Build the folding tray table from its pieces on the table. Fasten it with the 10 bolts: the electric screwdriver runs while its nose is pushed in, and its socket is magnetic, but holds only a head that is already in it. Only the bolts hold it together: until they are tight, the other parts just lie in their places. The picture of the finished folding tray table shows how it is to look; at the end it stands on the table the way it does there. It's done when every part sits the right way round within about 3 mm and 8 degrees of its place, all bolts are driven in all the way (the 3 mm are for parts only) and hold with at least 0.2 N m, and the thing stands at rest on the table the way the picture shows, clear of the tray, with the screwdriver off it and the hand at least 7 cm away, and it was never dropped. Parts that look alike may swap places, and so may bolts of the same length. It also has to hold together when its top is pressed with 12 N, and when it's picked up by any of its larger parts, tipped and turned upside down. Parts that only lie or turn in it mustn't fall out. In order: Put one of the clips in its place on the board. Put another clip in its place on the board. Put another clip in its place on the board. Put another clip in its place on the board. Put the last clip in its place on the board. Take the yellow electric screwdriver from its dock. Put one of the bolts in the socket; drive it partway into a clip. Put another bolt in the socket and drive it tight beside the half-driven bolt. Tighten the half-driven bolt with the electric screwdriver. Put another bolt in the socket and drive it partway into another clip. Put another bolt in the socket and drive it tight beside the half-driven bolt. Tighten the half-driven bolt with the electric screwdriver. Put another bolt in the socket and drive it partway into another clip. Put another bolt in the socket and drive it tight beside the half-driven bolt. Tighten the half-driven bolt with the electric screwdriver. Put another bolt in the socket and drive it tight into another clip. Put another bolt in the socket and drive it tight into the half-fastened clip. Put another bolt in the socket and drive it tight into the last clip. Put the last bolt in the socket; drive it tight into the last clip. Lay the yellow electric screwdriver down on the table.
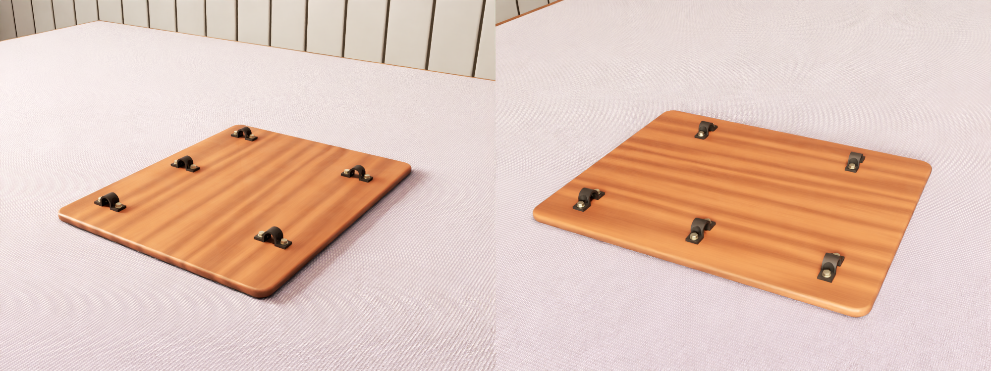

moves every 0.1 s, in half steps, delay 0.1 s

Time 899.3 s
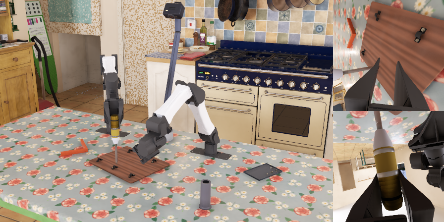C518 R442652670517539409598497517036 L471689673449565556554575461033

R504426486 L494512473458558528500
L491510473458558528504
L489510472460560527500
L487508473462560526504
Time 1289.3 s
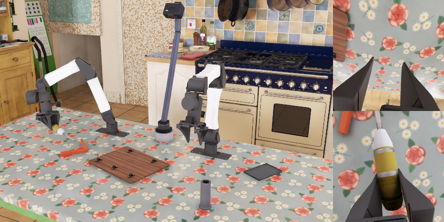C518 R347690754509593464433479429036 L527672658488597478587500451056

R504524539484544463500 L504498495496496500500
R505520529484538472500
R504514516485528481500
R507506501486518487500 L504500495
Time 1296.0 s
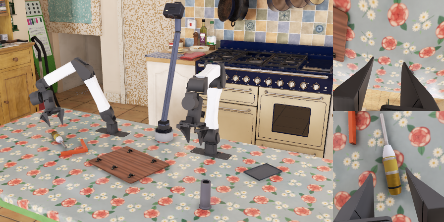C518 R347688763517587454412493453065 L527672658488597477587500451056

hold
hold
hold
hold
hold
hold
hold
hold
hold
hold
hold
hold
hold
hold
hold
hold
hold
hold
hold
hold
hold
hold
hold
hold
hold
hold
hold
hold
hold
hold
hold
hold
hold
hold
hold
hold
hold
hold
hold
hold
hold
hold
hold
hold
hold
hold
hold
hold
hold
hold
hold
hold
hold
hold
hold
hold
hold
hold
hold
hold
hold
hold
hold
hold
hold
hold
hold
hold
hold
hold
hold
hold
hold
hold
hold
hold
hold
hold
hold
hold
hold
hold
hold
hold
hold
hold
hold
hold
hold
hold
hold
hold
hold
hold
hold
hold
hold
hold
hold
hold
hold
hold
hold
hold
hold
hold
hold
hold
hold
L503498496
done
